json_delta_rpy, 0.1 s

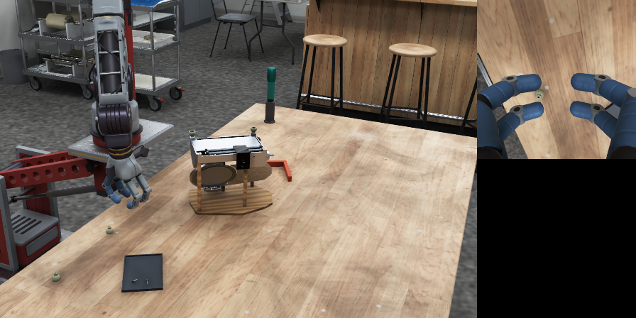R 572 -345 87, 3 10 -99, 98 -22 1, 30, tips 18 -23 131, 18 23 130, -18 23 131, -18 -23 131. Base. Camera 1390 -1491 825, -36 84 -40, 91 41 2

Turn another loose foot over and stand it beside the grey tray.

{"arm": {"position": {"x": -9.3, "y": -4.0, "z": -11.7}, "rotation": {"roll": 0.1, "pitch": -0.1, "yaw": -0.6}}}
